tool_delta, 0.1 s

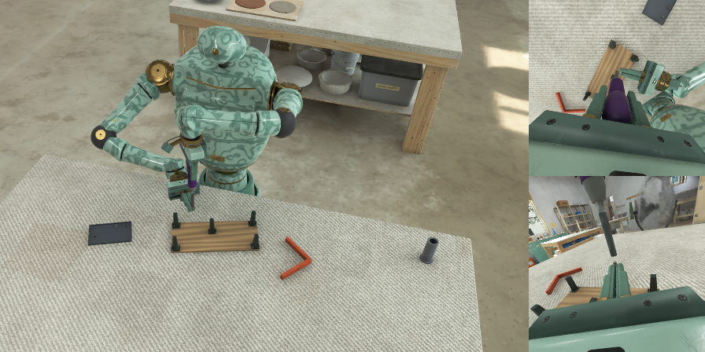R -162 1308 1358, 38 4 -92, -92 0 -38, 2. L -155 1132 1337, -1 100 0, -39 -1 92, 35. Base. Camera 1441, 5 65 76, 100 -7 0

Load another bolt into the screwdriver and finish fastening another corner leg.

R500500500500500500498 L499507501500500500490 B500500500
